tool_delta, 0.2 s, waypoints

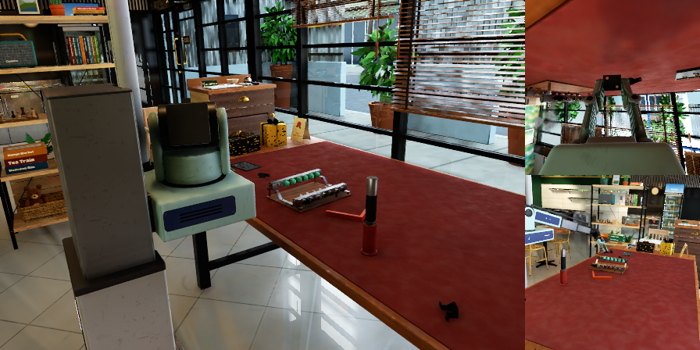R -165 537 1709, 71 70 9, -13 0 99, 26. Base. Camera 593, -1 31 95, 100 4 0

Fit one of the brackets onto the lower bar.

R447483492501508496474 B500500500
